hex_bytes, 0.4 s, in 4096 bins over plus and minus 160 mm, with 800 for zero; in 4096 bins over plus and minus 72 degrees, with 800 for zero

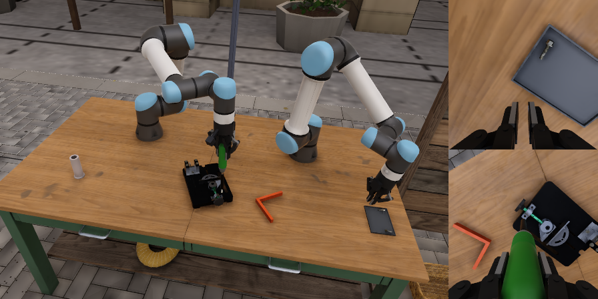R 22 776 1025, 1 100 -1, -82 1 58, 33. L 650 969 989, -14 99 9, 41 14 -90, 11. Camera 1048, 2 60 80, 100 -3 0

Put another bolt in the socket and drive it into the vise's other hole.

7FF80A8C37F67FF7FFB95A7C8DD88375C88BA7FDF0
